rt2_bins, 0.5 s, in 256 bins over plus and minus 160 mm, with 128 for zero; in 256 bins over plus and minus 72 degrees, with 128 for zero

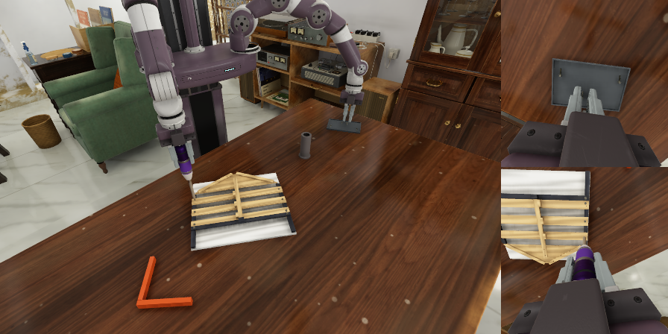R 488 -240 954, 3 0 -100, -12 -99 -1, 35. L 362 547 800, 11 -13 -98, -78 -62 0, 14. Base. Camera 1147 -330 1423, -71 33 -63, 46 89 -5

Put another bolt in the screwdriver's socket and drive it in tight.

0 129 128 125 128 128 128 255 128 128 128 128 128 128 217 128 128 128
